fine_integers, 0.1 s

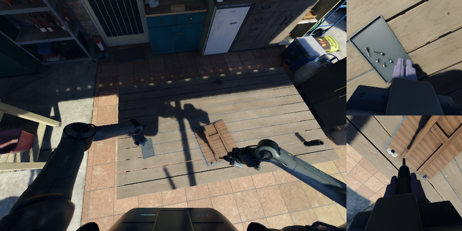R 231 -350 235, 0 0 -100, 93 -36 1, 29. L 344 258 45, -19 10 -98, 46 89 0, 7. Base. Head 0 69. Camera 216 0 1002, 36 0 -93, 0 -100 0
23124,-34989,23479,25839,17764,5,2899,34398,25786,4483,-6933,-28515,-740,659,0,0,0,15,11999

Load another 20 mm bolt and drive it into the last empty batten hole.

23134,-35002,23573,25838,17766,7,0,34409,25769,4484,-6935,-28517,-740,858,1,-8,1,21,11999
